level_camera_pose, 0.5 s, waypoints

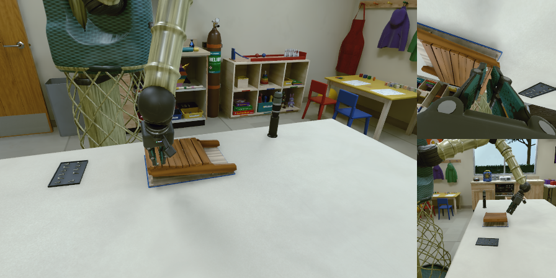R -147 391 667, -14 87 47, -95 1 -30, 13. Base. Camera 517, 1 45 89, 100 -2 0
R463598417486587547405501470013 B500500500

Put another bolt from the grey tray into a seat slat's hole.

R466598418486587547405502468013 B514500513
